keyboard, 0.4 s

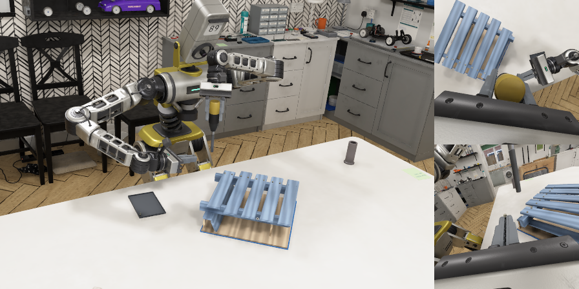R -32 793 1556, 83 13 54, 54 3 -84, 2. L 34 624 1548, 0 90 -43, -100 1 3, 36. Base. Camera 944, 3 42 90, 100 -7 0

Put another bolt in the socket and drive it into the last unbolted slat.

R> d4 r3 w5 l3 x2 L> a47 f3 w7 e7 x10
